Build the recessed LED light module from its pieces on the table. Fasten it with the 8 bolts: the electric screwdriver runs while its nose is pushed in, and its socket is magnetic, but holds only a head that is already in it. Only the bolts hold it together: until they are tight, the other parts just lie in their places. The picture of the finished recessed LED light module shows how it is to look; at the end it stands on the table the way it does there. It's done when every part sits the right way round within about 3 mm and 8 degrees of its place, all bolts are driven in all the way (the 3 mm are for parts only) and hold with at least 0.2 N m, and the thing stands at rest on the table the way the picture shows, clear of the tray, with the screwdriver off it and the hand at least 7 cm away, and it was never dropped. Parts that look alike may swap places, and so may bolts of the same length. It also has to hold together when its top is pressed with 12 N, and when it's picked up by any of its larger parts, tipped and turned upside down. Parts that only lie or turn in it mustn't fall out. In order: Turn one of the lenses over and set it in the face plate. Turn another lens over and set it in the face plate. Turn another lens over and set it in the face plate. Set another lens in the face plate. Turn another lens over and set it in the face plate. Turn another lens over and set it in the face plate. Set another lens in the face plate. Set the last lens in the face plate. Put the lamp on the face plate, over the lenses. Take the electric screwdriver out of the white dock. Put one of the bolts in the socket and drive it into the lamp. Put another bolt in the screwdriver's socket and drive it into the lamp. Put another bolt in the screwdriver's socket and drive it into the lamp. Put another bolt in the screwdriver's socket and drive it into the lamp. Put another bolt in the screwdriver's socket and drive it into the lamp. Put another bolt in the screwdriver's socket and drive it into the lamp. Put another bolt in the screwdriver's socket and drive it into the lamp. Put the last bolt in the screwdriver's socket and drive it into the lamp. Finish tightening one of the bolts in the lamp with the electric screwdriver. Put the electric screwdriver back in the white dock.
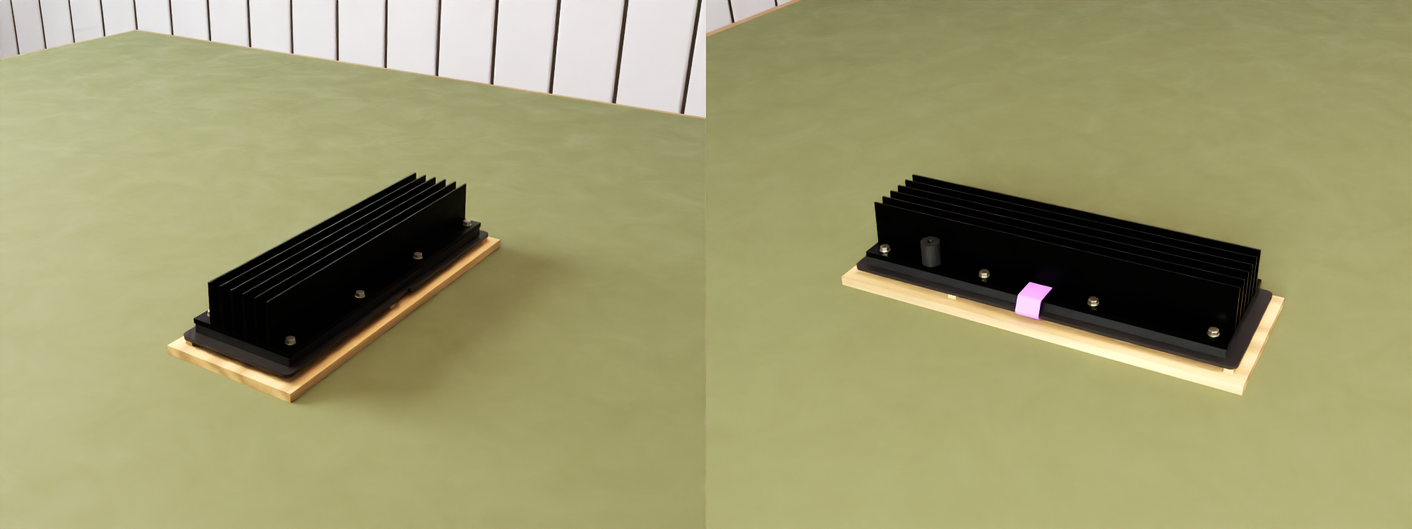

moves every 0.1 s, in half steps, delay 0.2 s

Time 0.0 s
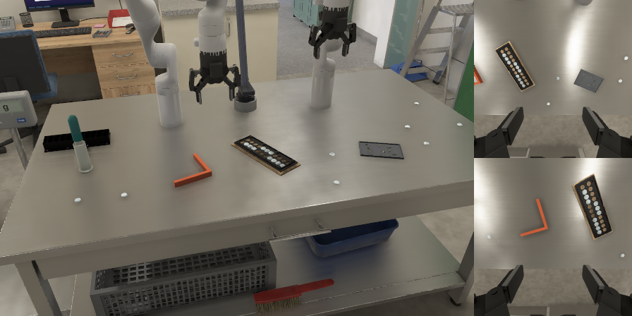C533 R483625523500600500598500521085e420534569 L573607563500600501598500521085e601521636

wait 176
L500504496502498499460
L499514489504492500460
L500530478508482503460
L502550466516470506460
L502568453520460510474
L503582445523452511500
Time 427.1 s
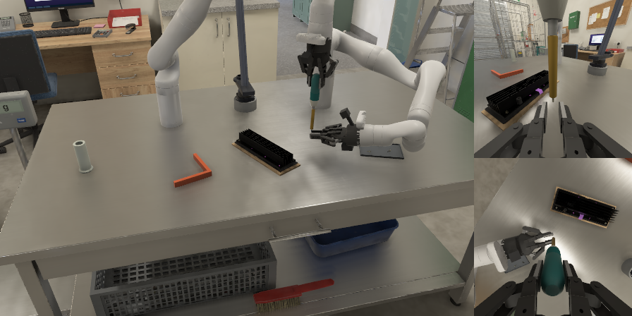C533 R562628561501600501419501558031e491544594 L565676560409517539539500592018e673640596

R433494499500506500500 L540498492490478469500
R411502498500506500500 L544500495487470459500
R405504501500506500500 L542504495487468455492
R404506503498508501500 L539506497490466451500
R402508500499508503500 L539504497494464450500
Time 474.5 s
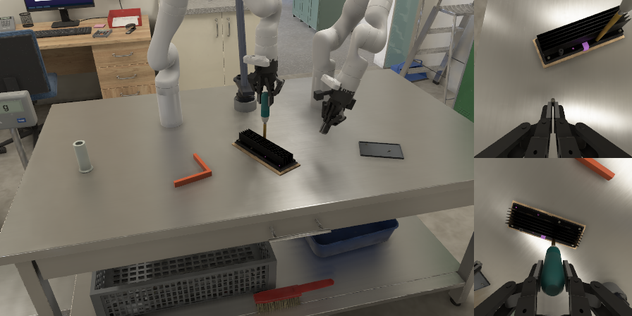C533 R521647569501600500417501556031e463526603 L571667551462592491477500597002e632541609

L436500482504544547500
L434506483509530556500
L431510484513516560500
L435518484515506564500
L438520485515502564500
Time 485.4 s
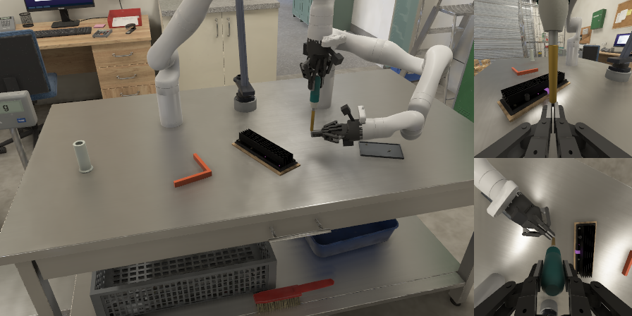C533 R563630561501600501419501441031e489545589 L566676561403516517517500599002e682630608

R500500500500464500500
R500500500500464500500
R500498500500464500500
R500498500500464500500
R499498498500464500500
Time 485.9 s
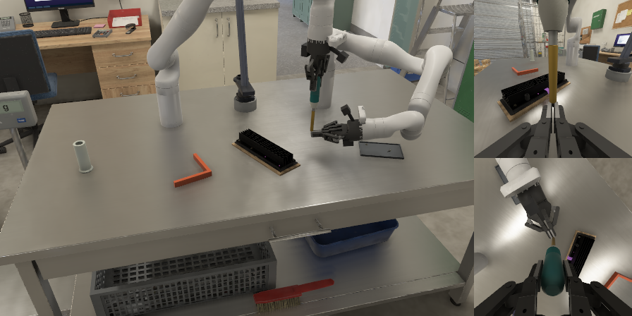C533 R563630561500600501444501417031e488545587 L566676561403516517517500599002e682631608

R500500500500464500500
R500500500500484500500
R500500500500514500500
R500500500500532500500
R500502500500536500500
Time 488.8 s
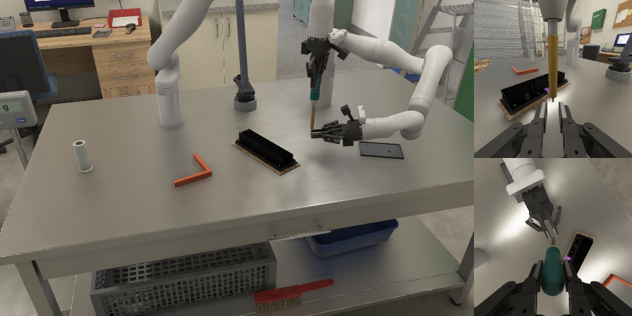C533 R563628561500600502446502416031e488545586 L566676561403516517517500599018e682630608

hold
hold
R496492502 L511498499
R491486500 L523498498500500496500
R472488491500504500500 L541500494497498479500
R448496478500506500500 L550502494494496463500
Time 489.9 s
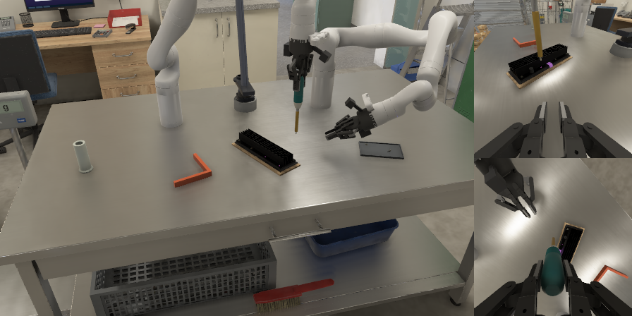C533 R546628554501600501441501419031e476537586 L580677560417554510511499599018e682601612

R416516472499508503500 L554504497497482437500
R424520474499508503500 L551504496500474445500
R433522476500506500500 L547502496502466453500e373372498
R453522485500504500500 L543502497503460461500
R476518491 L536500496504456467500
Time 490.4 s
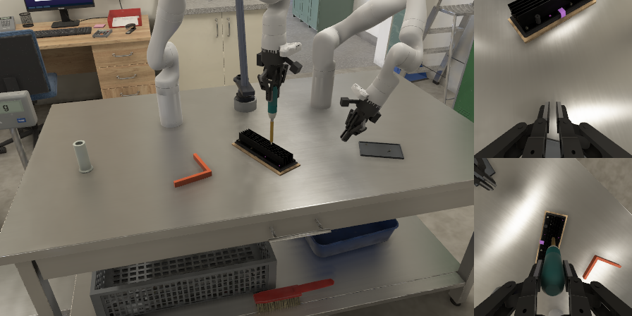C533 R525633547500600501435501424031e462530588 L594679559455589498493499600010e659558613

R495512498 L536502496507454472500
R499506498 L530500497507452477500
L528502498508450480500
L524502500508446485500
L526502499509444487500
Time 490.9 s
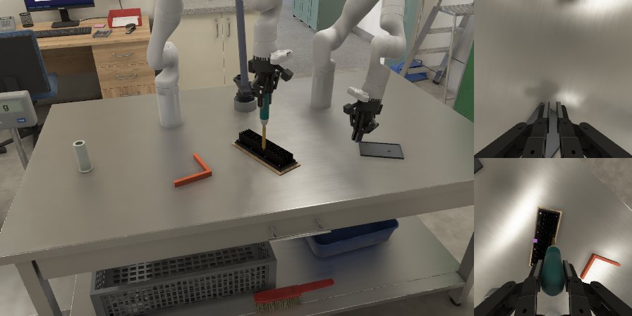C533 R520637545500600501434501425031e459530587 L603679558482598491453499588010e632539612

L527500501508440489500
L525500501507438492500
L524500500506438495500
L521500497507438497500
L521500497505436497500
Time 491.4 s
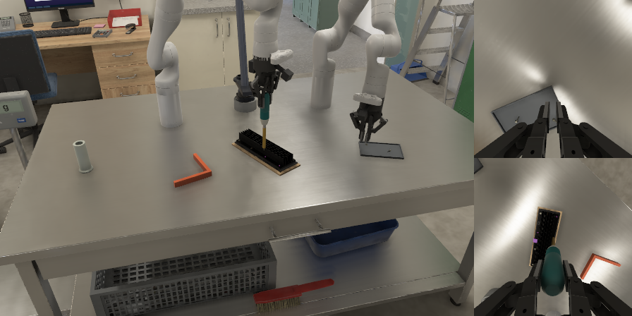C533 R520637545500600501434501424031e459530587 L610679558495600493414500552010e617535608

L519500498504436498500
L520502499502436499500
L517500499502438499500
L518502500502438499500
L517502499502436499500
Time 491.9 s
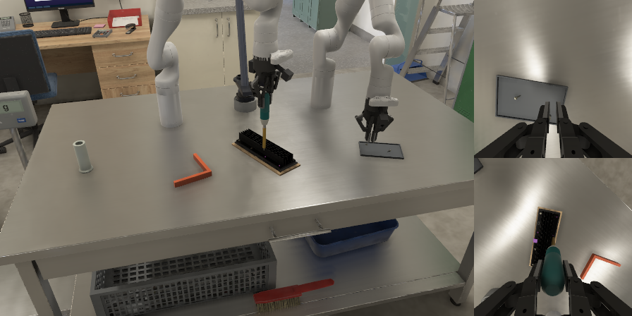C533 R520637545500600501434501424031e459530587 L615679557500600496401499490010e608535605

L520502499502436499500
L518500500502438499500
L518500500500438500500
L517500499501436502500
L517502499501436502500
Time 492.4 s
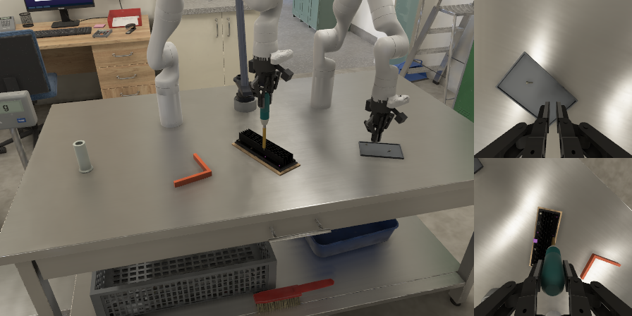C533 R520637545500600501434501424031e459530587 L620680557502600498419500441010e604536603

L517502499502436499500
L517502499502438499500
L519500498501438502500
L520504499501436502500
L518504500500436500500
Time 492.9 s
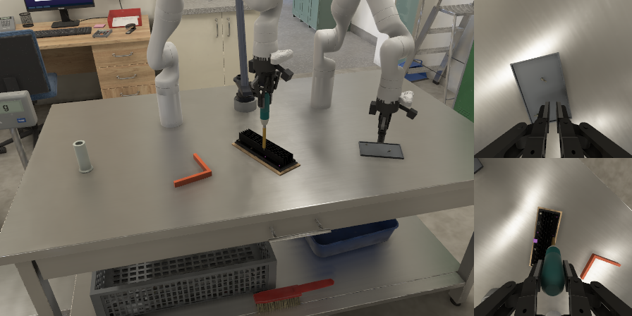C533 R520637545500600501434501424031e459530587 L624680557502600499465500406010e600537599

L518506500500438500500
L520504499500438500500
L517508499501440502500
L514512498501446502500
L512518501500462500500
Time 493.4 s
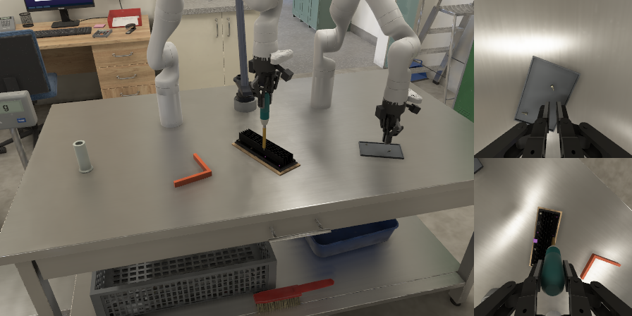C533 R520637545500600501434501424031e459530587 L629681556501600500523500403010e597540595

L504522500500480500500
L501518502
L502508499500498500500
hold
hold
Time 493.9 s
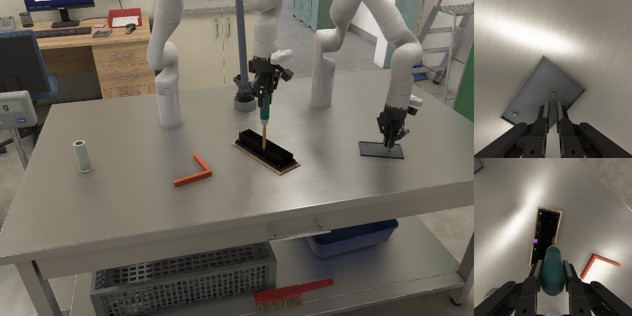C533 R520637545500600501434501424031e459530587 L631685556500600501545501411010e596544591

hold
hold
hold
hold
hold
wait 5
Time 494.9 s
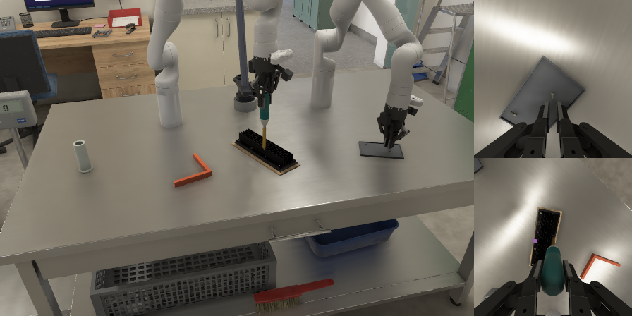C533 R520637545500600501434501424031e459530587 L631685556501600501546500411010e596544591

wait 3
R502504499 L500502500
R504516500 L500506500498496501500
R504526500 L500514500498492501500
R503530501 L500520500500490500500
R502526499 L500522500500492500500
R500518500 L500520500
R500508500 L502514499
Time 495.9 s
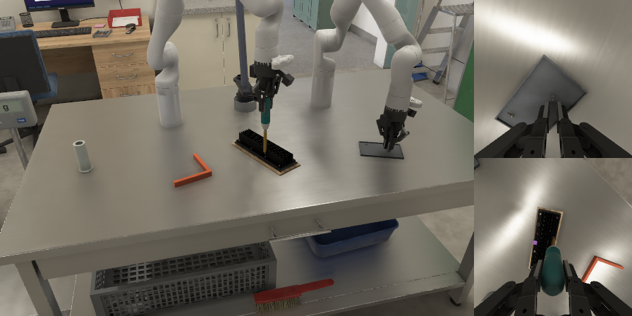C533 R521642545500600501434501424031e460531586 L631688556500600500550500413010e597545589

L500508500
L500504500
hold
L500504500500500500495
L500504500500500500495
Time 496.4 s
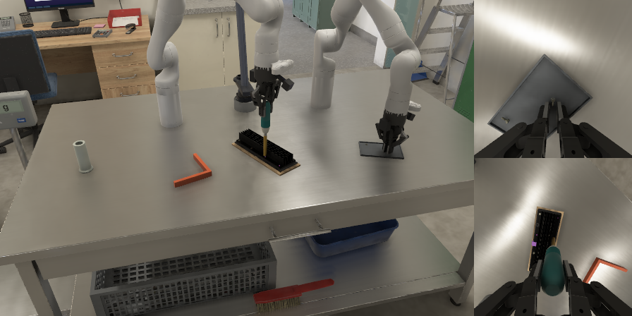C533 R521645545500600501434501424031e461531585 L631691556500600500551500414010e598547587

L500504500500500500495
L500504500500500500495
hold
hold
hold
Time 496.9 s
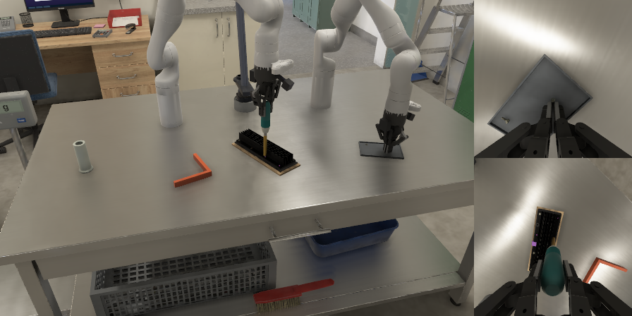C533 R521644545500600501434501424031e461531585 L631691556500600500551500414002e598547587

hold
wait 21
R500500500 L500500500
R500504500 L497488499500502500500
R500508500 L493476499500510500500
R500512500 L484468494501528497500
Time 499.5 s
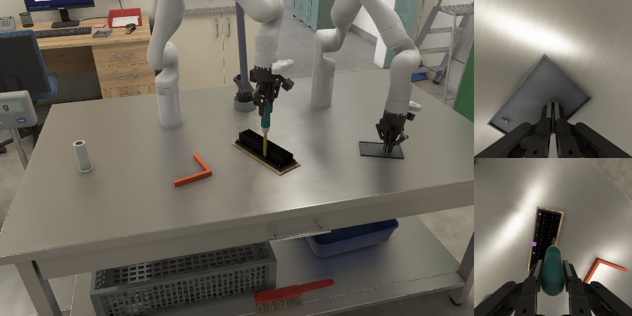C533 R521645545500600501434501424031e461531585 L631691556500600500551500414002e598547587

R500514500 L475472494503546496500
R498518501 L466476489502558495500
R498518501 L462484489502562495500
R498518501 L463486491501564493500
L463488493499564494500
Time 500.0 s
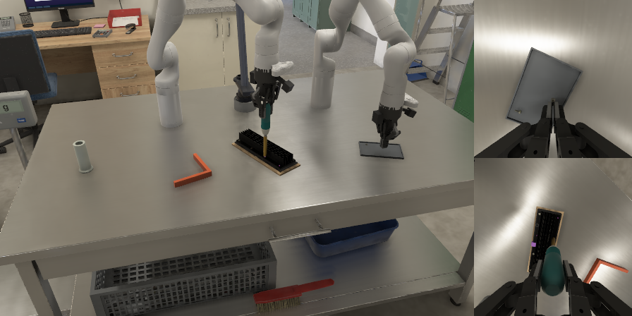C533 R521646545500600501435501424031e462532585 L624684554504600500512500401002e593541593

L464486490499564494500
L463486493499564494500
L464486490497564495500
L467486491496562495500
L463488493498562496500
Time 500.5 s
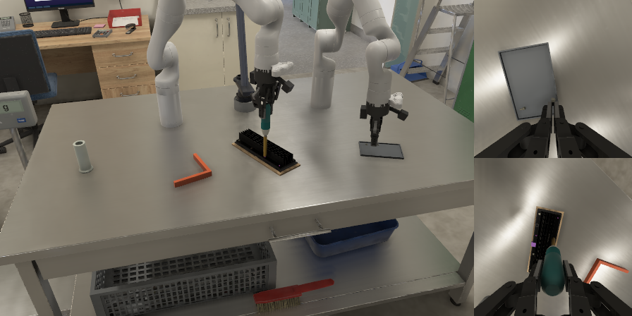C533 R521646545500600501434501424031e462532585 L616680553508600496460500408002e590538597

L461486492496564497500
L461488492496564497500
L463488493495564498500
L464488489495564498500
L464490489495562498500
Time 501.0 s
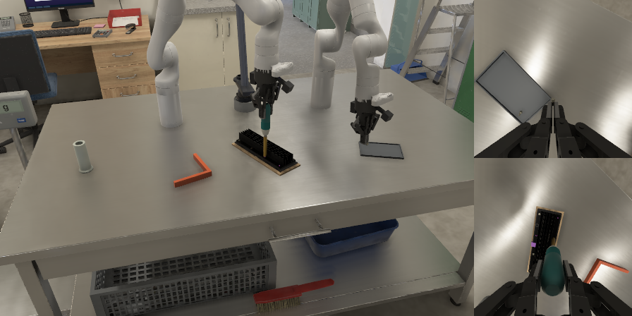C533 R521646545500600501435501424031e462532585 L605677550507599488413500451002e592533605

L464490489493562499500
L465488492494564501500
L464486490494564501500
L463488491495564503500
L461488492495564503500
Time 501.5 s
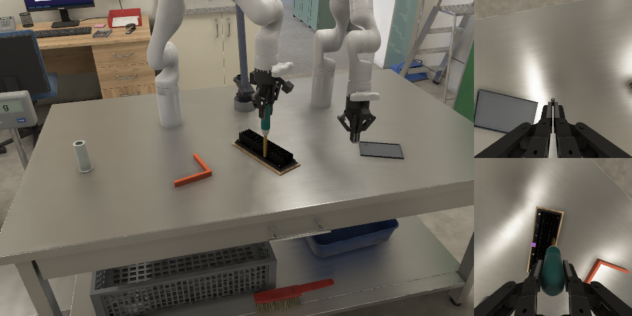C533 R521646545500600501435501424031e462532585 L597674548500598481400500502002e597532608

L462488494495562503500
L462488494495560504500
L465490492494558505500
L464490490494558507500
L461490488495558509500
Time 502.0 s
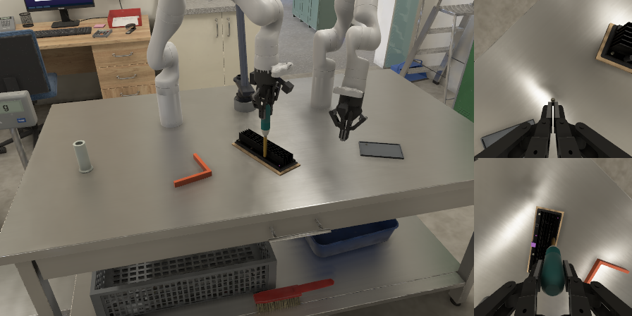C533 R521647545501600501435501424031e462532585 L586670546486597480420501560002e611533610

L458490487494558510500
L457492489494558512500
L454492491493558514500
L453492489495558518500e581562466
L451494490495558522500
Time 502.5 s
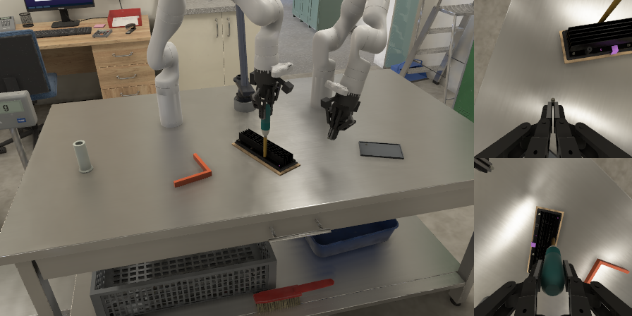C533 R521647545501600501435501424031e462532585 L576668543470594485457500590002e623538607

L448494489498558528500
L439498489500554533500
L433504490504550540500
L430510489506538550500
L430514487510524559500
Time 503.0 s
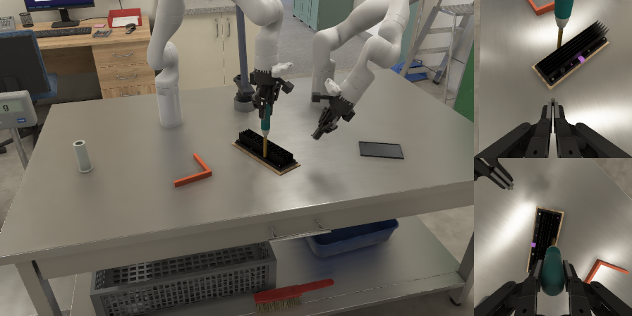C533 R521647545501600501435501424031e462532584 L560666540443582506511500599002e646565592

L431514486514512562500
L430516489515504564500
L435520489516500561500
L443528492514498558500
L457530494512498543500
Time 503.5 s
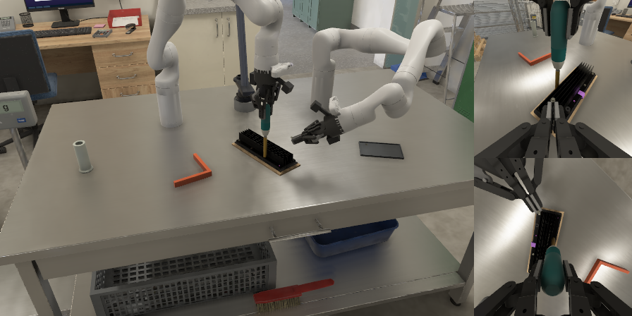C533 R521647545501600501435501424031e462532585 L544668537413545520523501597002e657601581

L475532499507500523500
L488524499
hold
L498504501
hold
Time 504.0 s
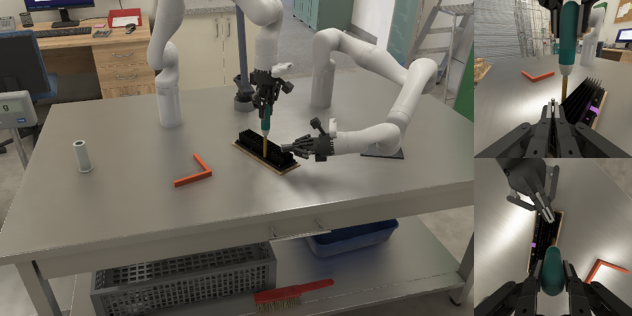C533 R521647545501600501435501424031e462532585 L537675535405520522522501597002e657632578

hold
hold
hold
hold
hold
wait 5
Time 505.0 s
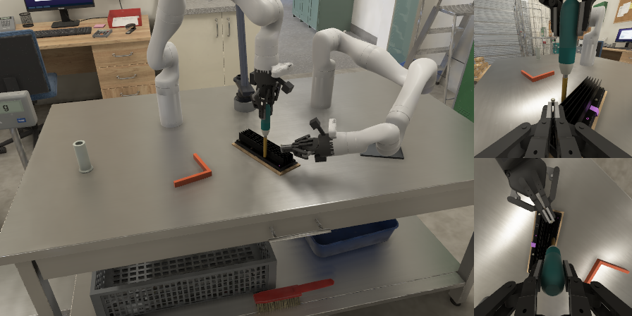C533 R521647545501600501435501424031e462532584 L537675535405521522523500597002e656632578

hold
hold
hold
hold
hold
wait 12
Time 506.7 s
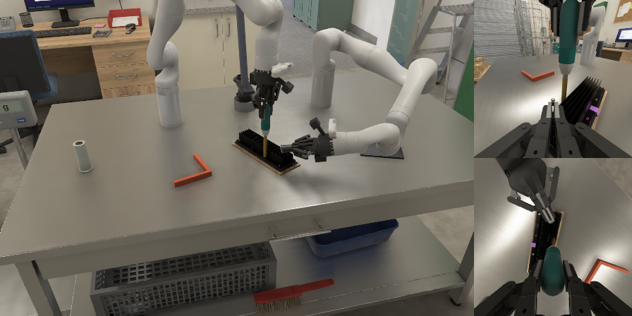C533 R521647545501600501434501424031e462532584 L537675535405521522523500597002e656632578

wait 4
L500506500
L500520500
R498506501 L500528500
R498500501 L501520502
R498492501 L500510500
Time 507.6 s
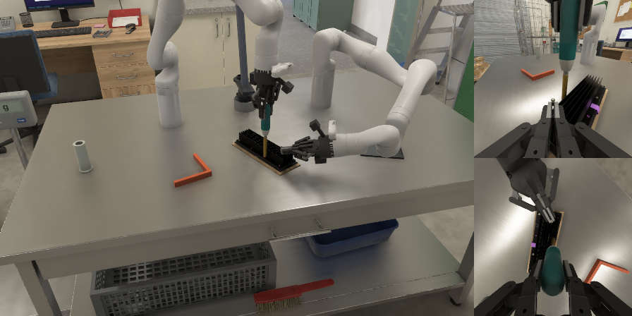C533 R521647545501600501434501424031e462532584 L537678535405521522522500597002e656632578

R498486501
R498470501
R500450500
R501452502
R499466503
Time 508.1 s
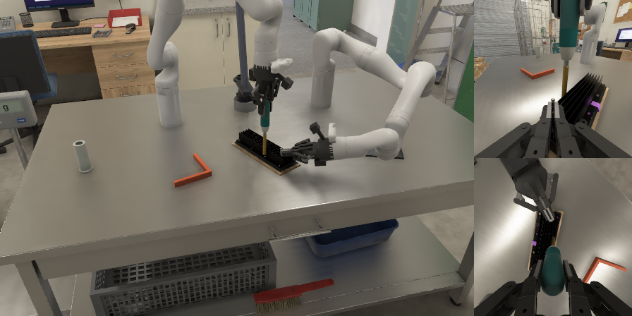C533 R521642545501600501434501424031e460531586 L537679535405520522523501597002e656635578

R498480501
R500488500
hold
hold
hold
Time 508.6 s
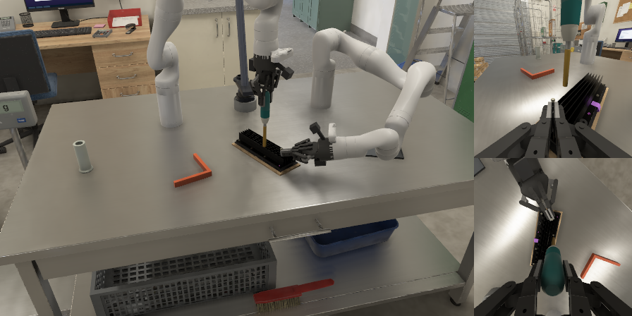C533 R520636546500600501434501424031e459529588 L537679535405520522523501597002e656635578

Le496492497
hold
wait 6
R500496500 L501504502
R504488503500504500500 L501496502
R512480506500512500500 L508486507
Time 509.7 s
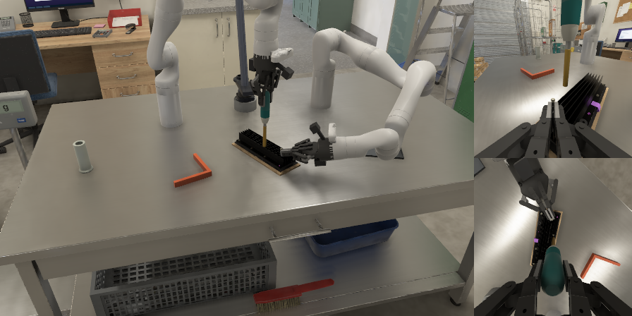C533 R520636546500600501434501424031e459529588 L537679535405520522523501597002e656634577

R528476511500526500500 L529480524500498500500
R540480514501542502500e534506515 L552480539501498502500
R549484519501552502500e551508529 L567490552501496502500
R554486521500558500500e560510542 L571496561501498502500
R556486524500560500500e562512550 L575502564501496502500
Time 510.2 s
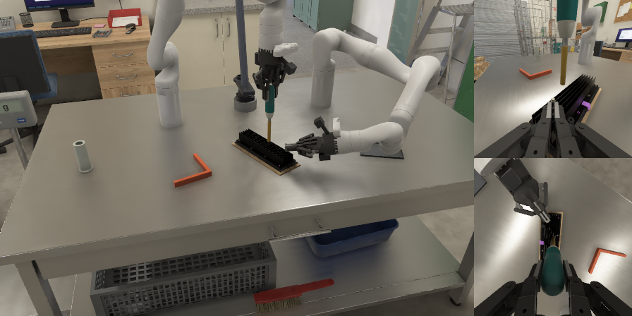C533 R525631548500600501422501438031e462530590 L542676540404520521521500598002e662630583

R556486524500560500500e565516553 L572504563
R558486524498560501500e565520553 L565506558501498502500
R559486525498560501500e569526551 L555504547501498502500
R559486525500558500500e571532551 L538504533
R559484521500558500500e572538550 L518502520
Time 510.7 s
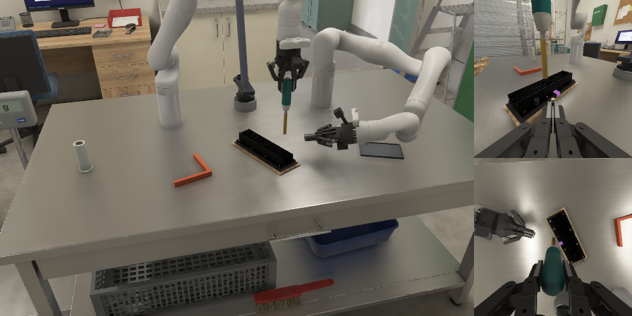C533 R541628554501600501400501493031e482535605 L562676557403519517518500598002e680629605

R557486522500560500500e573546547 L506500508
R553490523500558500500e566546542 L504498503
R548496522500552500500
R539502517500544500500
R525512510500528500500
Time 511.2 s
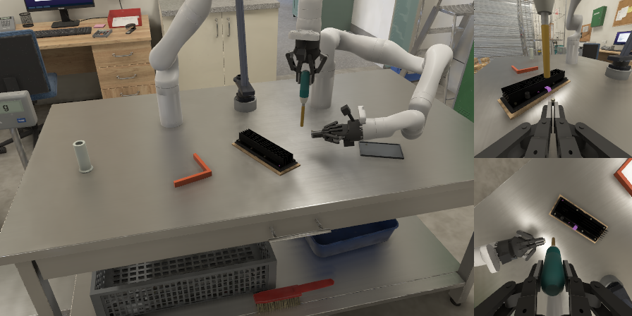C533 R555624561501600500411501545031e499546615 L566676561403518517518500598002e682629608

R511514504500512500500
R502510499
hold
hold
hold
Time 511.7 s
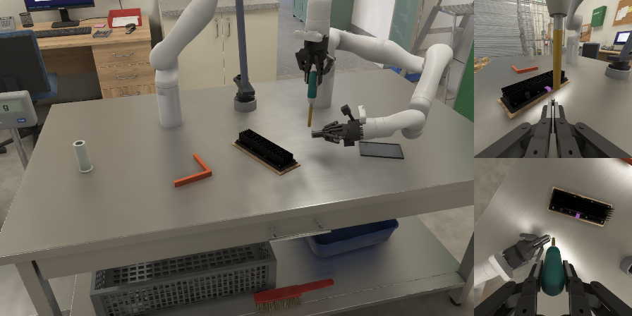C533 R560627563501600500420501560031e502548616 L566676561403518517518500598002e682629608

R499498498500502500500
hold
hold
hold
hold
hold
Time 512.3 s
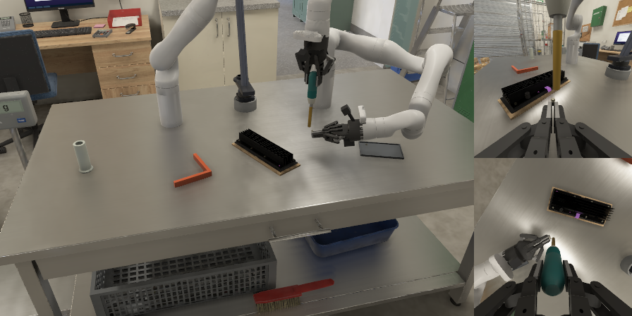C533 R560627563501600500421501561031e502548616 L566676561403518517518500598002e682629608

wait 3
R502500499
R505502497500504500500
R510506493500510500500
R513510490500512500500
R511512490500510500500
R506512495
hold
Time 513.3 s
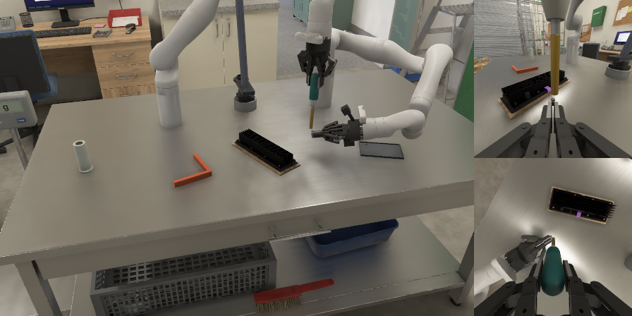C533 R562628562501600500424501565031e503550615 L566676561403518517518500598002e682629608

R500502500
hold
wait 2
Re484486485
hold
R499502498500490500500
